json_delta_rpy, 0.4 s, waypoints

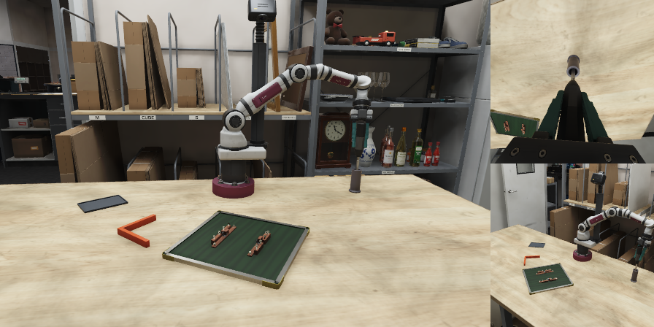R 43 500 956, 29 -9 -95, 31 95 0, 33. Camera 1264 -126 1212, -96 13 -25, 13 99 2

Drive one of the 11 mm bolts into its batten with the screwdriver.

{"arm": {"position": {"x": 54.4, "y": -33.9, "z": 36.6}, "rotation": {"roll": -0.5, "pitch": -0.2, "yaw": 8.8}, "grip": 0.02}}
